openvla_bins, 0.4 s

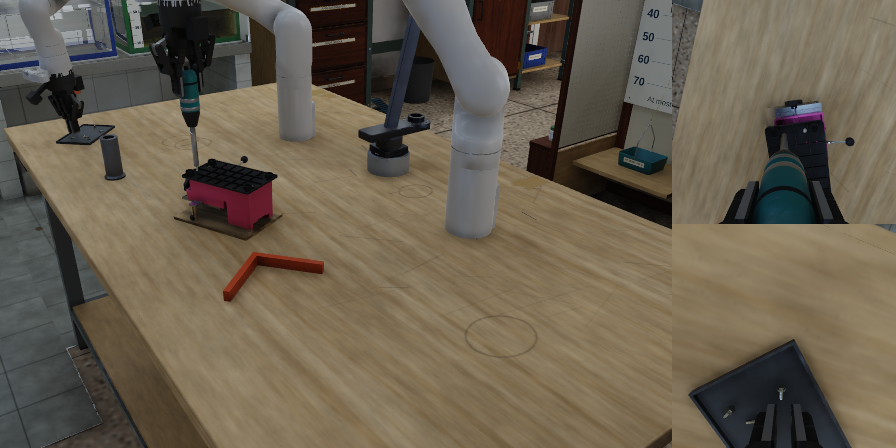R -707 -269 1721, 5 85 52, -81 -27 52, 10. L -276 -266 1195, 0 89 45, 63 -35 70, 36. Camera 586, 0 -89 -46

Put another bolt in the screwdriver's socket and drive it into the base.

129 135 131 128 134 131 30 128 131 130 128 128 128 79
